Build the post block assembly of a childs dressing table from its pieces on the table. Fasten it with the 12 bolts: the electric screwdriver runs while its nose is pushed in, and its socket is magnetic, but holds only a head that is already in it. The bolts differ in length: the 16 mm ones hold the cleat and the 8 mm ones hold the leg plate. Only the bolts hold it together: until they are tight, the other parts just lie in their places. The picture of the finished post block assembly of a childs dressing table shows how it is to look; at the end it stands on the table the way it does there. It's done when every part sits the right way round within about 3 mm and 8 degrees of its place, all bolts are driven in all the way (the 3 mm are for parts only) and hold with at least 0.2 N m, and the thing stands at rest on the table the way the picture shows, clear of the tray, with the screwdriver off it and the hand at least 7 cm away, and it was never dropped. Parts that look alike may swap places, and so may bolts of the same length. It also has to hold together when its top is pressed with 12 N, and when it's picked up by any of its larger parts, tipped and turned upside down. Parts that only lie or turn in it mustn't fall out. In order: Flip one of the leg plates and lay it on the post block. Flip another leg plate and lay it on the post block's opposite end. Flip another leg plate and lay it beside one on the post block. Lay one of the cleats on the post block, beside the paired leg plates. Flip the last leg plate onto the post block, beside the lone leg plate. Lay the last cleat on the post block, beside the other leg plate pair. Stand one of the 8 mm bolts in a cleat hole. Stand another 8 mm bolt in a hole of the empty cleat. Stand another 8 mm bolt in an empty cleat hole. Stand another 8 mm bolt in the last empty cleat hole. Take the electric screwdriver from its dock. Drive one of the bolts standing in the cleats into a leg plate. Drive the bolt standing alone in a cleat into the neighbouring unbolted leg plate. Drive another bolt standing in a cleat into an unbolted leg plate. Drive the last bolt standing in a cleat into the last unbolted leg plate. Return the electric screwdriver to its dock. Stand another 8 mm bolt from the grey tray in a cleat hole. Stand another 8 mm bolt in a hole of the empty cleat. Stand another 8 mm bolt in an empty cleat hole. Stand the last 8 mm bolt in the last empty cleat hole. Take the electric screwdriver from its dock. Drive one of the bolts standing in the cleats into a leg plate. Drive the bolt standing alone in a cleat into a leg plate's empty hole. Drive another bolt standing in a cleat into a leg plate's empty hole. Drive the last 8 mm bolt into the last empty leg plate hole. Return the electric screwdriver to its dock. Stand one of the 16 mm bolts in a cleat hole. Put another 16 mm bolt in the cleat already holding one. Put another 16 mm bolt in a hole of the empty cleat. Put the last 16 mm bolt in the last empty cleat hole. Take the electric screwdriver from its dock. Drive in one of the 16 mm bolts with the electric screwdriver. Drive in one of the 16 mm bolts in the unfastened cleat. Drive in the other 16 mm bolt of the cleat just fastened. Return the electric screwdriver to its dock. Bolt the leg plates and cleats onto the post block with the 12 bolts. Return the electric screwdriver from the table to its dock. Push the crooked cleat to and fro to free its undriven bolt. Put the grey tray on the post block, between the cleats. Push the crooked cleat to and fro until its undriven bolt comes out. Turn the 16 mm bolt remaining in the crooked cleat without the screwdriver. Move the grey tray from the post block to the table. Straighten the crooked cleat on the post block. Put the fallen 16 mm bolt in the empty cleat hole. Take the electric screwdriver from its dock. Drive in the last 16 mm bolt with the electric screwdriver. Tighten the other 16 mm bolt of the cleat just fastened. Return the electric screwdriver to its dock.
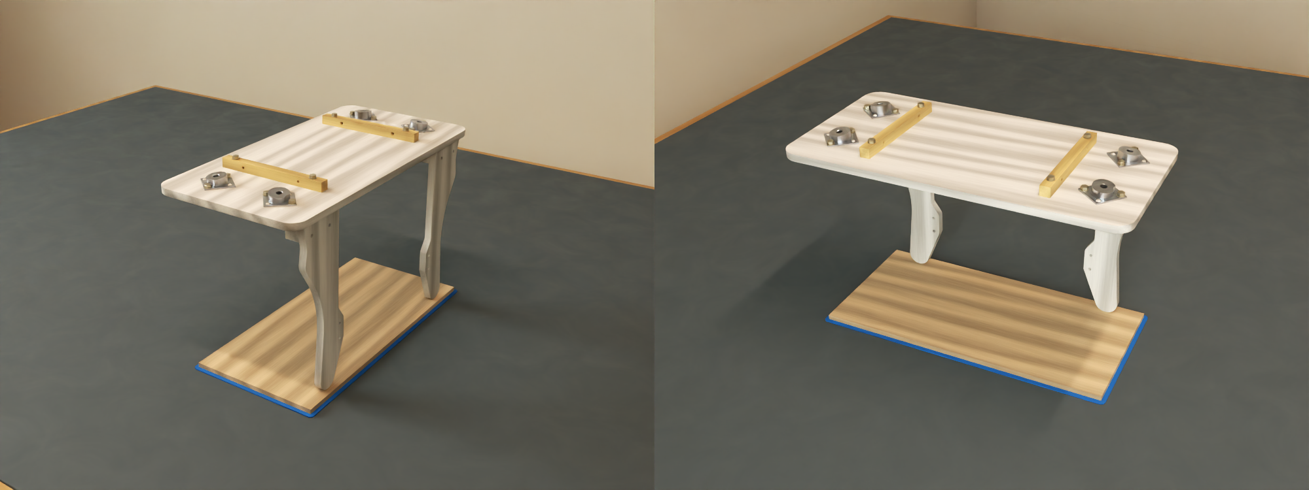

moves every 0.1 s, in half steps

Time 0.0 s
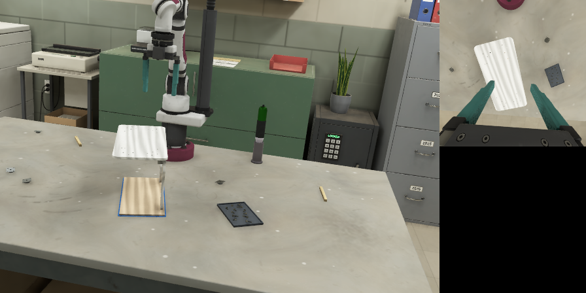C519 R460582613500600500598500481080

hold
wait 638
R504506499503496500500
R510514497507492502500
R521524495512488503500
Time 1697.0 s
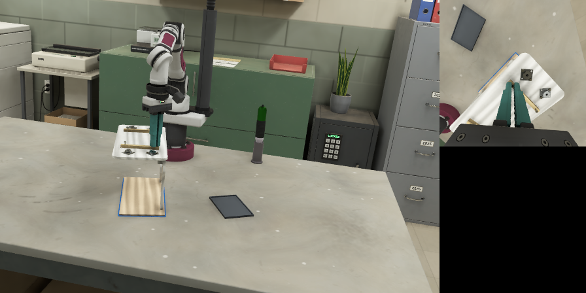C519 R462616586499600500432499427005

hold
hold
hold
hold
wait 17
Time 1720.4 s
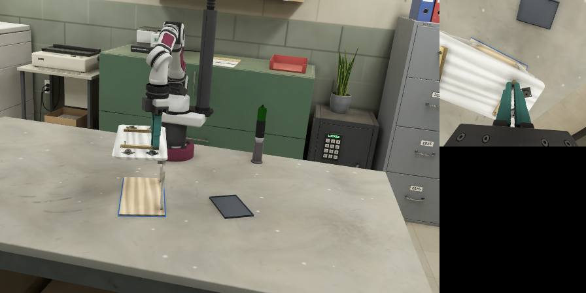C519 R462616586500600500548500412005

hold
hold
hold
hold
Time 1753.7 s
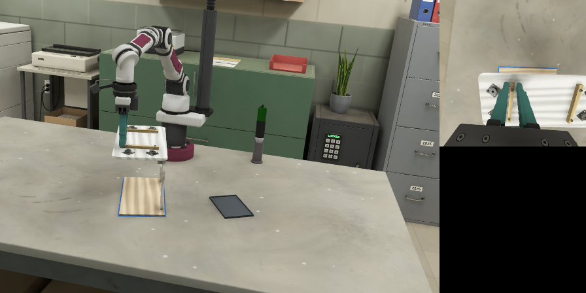C519 R438616584499600500493499600016

R499508498
R500506500
hold
hold
hold
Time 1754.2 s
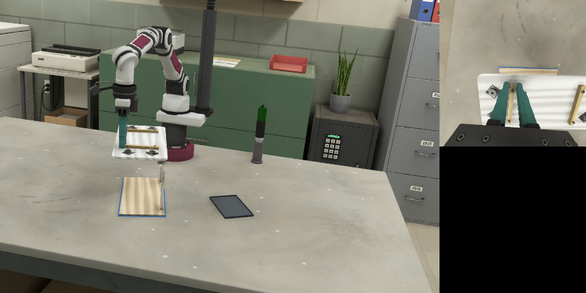C519 R438617584499600500493500600016

R500500500500502500484
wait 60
R500498500
R500496500
hold
hold
hold
hold
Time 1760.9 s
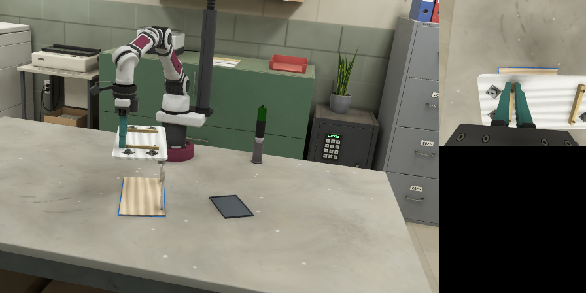C519 R438617584499600500494499600009

hold
hold
hold
hold
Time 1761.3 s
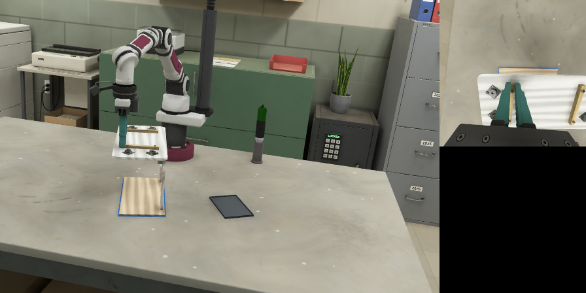C519 R438617584499600500494499600009

hold
hold
hold
hold
hold
hold
R500496500
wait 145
R502500499
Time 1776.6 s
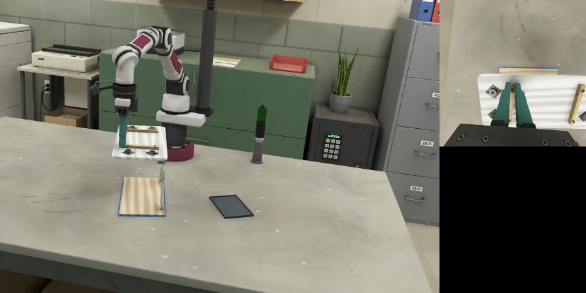C519 R438617584499600500494500600009

hold
R502502499499498498515
R502502499499498498508
R500502500500500500500
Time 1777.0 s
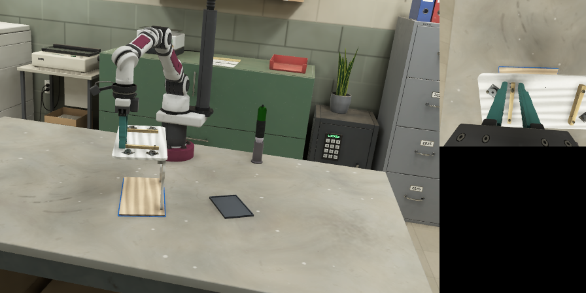C519 R438617584500600500493500600024

hold
R500500500
hold
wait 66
R500496500
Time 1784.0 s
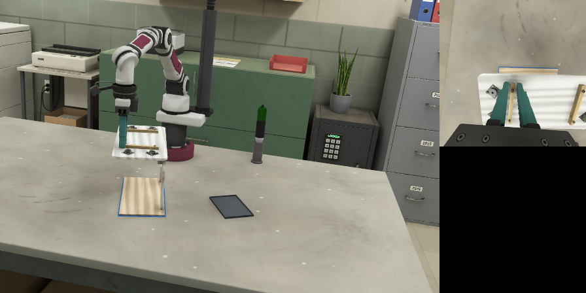C519 R438617584500600500493500600017

R500492500
R502482499
R503472498
R518470497502504499500
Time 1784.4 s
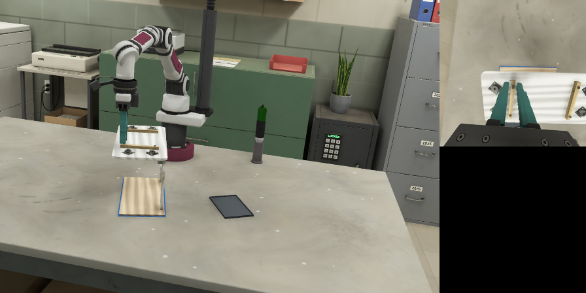C519 R439613584500600500494500600017

R532474496503510500500
R555484494504516502500
R576492491505520504500
R593500491505524504500
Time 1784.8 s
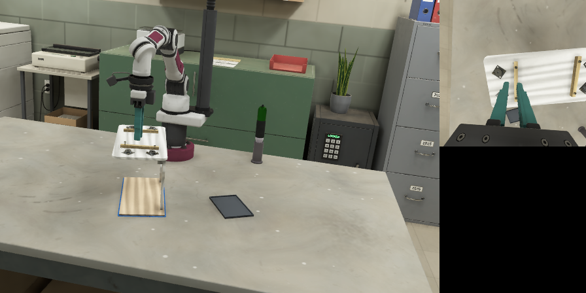C519 R452610582498600503506497600017

R602502494505524504500
R608504497504524505500
R607506500501524504500
R607504503499524506500
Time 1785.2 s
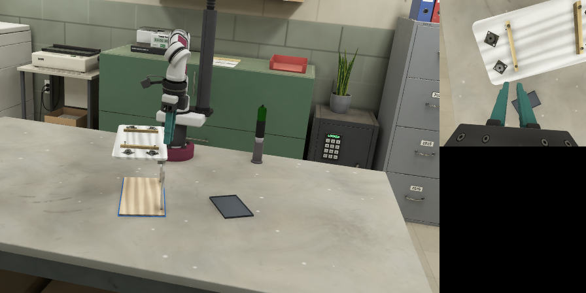C519 R471611582494600505522496598017

R605502504499524506500
R606498509498522504500
R606496516497522502500
R608496522495520504500
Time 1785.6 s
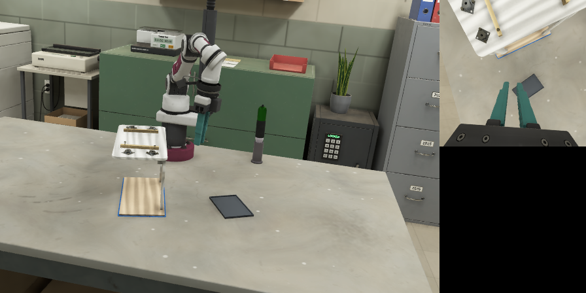C519 R496610585491599504540500592017

R606496526495520504500
R602494527494520502500
R602492527493520500500
R601492532493520500500
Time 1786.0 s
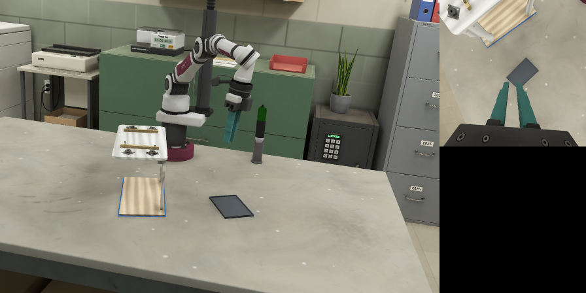C519 R518609591488599501553506585017

R600492541493518500540
R599492543492518499540
R601490545492518499540
R597490547492518499539
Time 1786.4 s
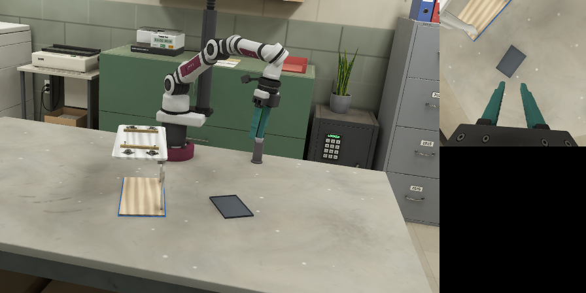C519 R539607601487599496564511576041

R594490552492518496500
R591490555491518494500
R588492559491518494500
R585494564494518495500
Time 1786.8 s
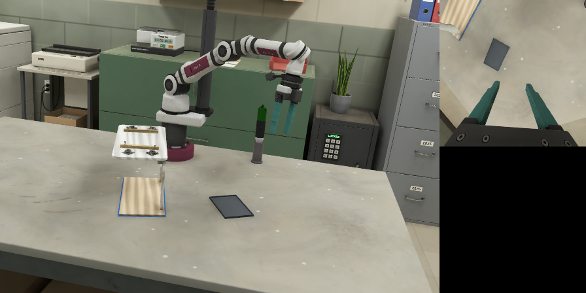C519 R557605613489599490573515566058

R583494568494518495500
R582494571492518493500
R579494573492520493500
R573494578494520492500
